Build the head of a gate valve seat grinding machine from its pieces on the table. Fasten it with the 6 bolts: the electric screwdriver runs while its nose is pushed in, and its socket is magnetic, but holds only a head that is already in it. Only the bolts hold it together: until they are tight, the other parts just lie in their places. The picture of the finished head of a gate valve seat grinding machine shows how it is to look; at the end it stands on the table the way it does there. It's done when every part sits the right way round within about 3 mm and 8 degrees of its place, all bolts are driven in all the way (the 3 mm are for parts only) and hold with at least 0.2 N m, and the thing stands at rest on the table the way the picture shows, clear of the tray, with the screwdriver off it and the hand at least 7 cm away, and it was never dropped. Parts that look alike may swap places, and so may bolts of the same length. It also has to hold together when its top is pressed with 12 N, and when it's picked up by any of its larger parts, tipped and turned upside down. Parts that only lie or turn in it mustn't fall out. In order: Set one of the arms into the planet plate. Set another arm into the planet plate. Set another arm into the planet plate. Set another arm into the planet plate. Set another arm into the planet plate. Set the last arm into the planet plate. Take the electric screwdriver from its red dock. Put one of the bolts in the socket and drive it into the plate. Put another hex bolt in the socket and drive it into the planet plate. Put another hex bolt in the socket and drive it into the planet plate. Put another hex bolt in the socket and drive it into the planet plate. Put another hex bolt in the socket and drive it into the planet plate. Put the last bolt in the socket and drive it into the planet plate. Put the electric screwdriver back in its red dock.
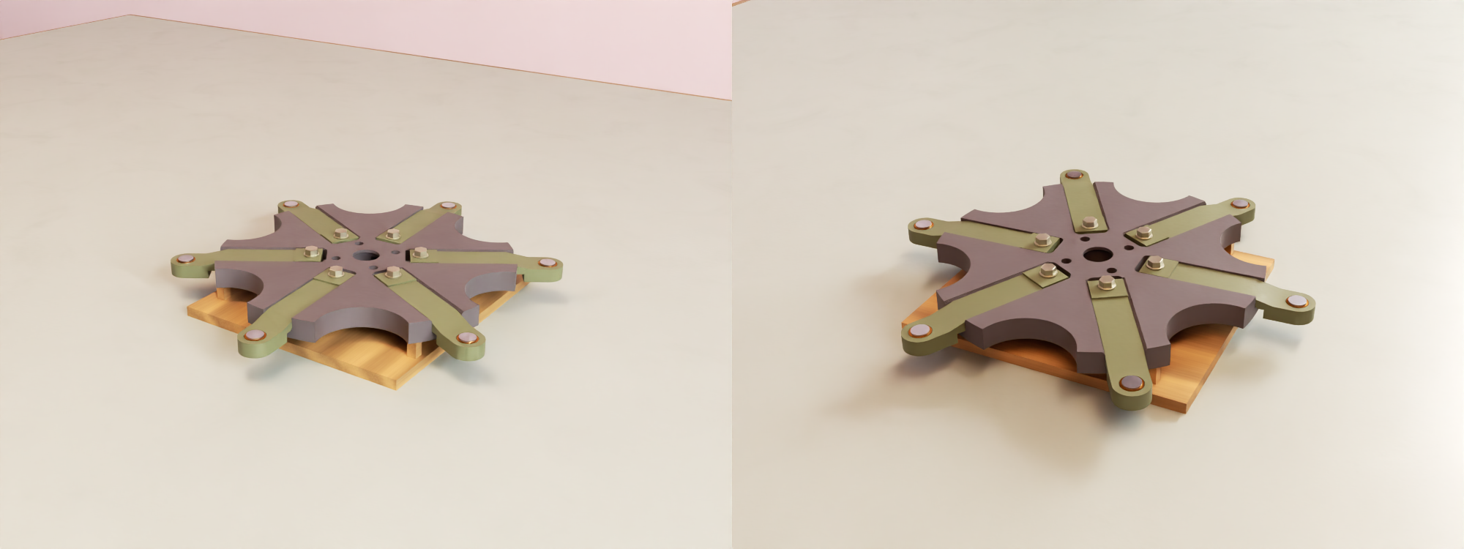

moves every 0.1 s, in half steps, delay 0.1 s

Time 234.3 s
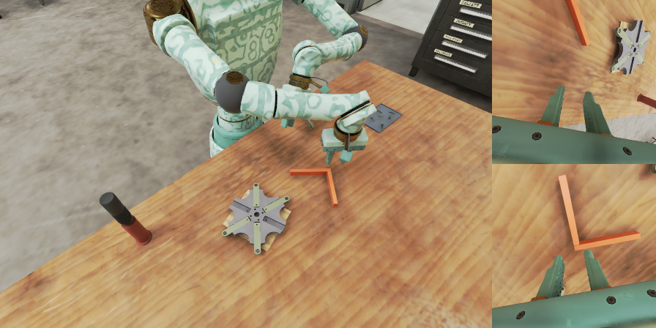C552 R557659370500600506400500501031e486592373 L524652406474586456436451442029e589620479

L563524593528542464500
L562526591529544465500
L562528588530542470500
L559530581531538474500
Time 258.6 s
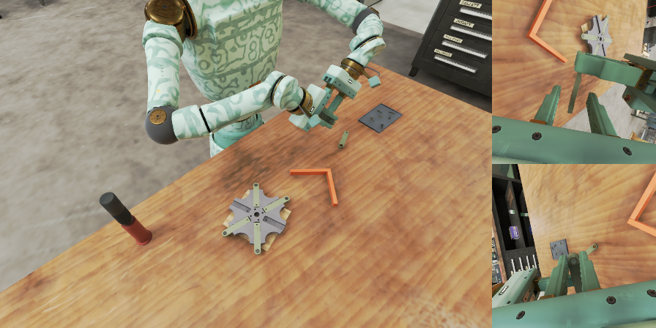C552 R553633386574566514446570454017e443603360 L547634397445571456427434485040e600610489

R470530460493496510500 L527476519508492501500
R461536442487492520500 L531484521518482504500
R454540427482490526500 L531498521528472507500
R453538418480488530500 L529514518536464508500
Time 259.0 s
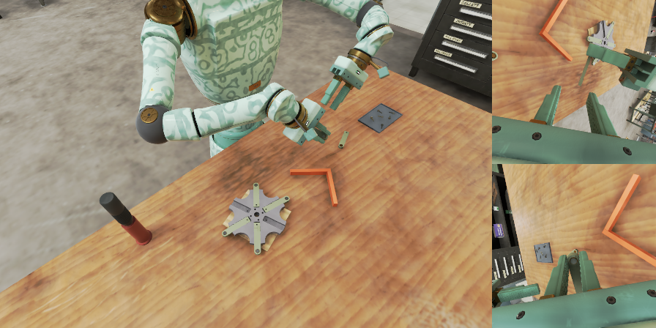C552 R547640376566574512441561447017e439601360 L553630401448574457431434471040e603606493

R454536412478486534500 L526526515542456506500
R454534409479484536500 L524532512543450507500
R452534411481484537500 L526534511542446506503
R451534412481484537500 L526534511541446504500
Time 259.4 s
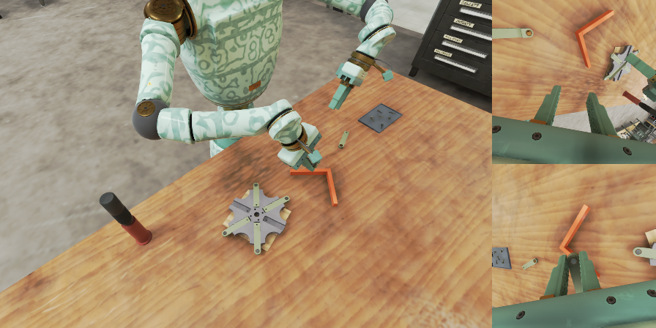C552 R537649357545589506436536432017e439596358 L559636405457583465452446432041e605601493

R451532412482482536500 L524534512540446503496
R452534411483482538500 L524534512536444501500
R454532409483482538500 L527534512534442499500
R457534417487484535500 L525532513533440497500
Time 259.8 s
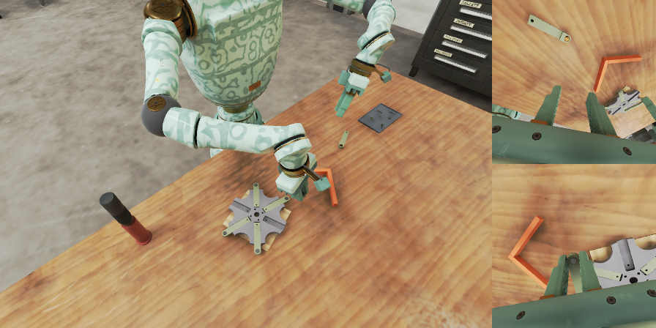C552 R526657337518598498440510421017e446593358 L565644407468591474488469406039e605597490

R462536426489486531500 L524532512532440496500
R468538444491488524500 L524532512529438495500
R477538463493492518500 L524532512526438495500
R487536480494496509500 L526532511524438492500
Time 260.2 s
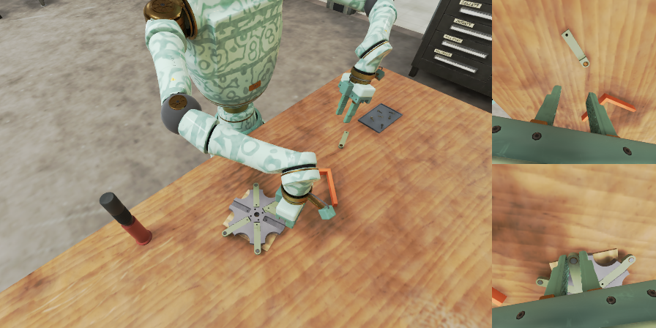C552 R518665323498600493448493415017e456595360 L570652410480597484532491406039e605594487

R495534494 L525532513523438490500
R500526500498500501500 L525532513522438489500
R500516500 L524532512519440488500
R501506502 L520536510514448489500
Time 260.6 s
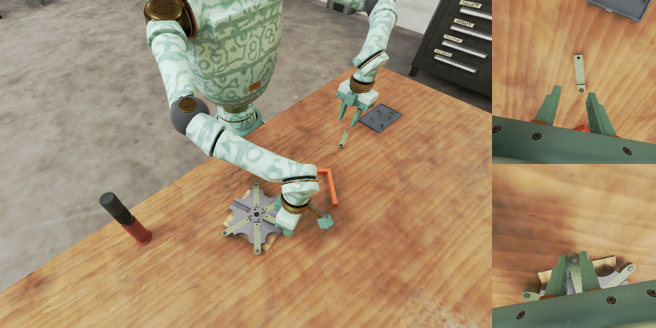C552 R517671321495599491449490414017e460598362 L576659412493600494571501430039e604592483

L515538506510460490500
L509540506505474494500
L504538505502486496500
L500528503
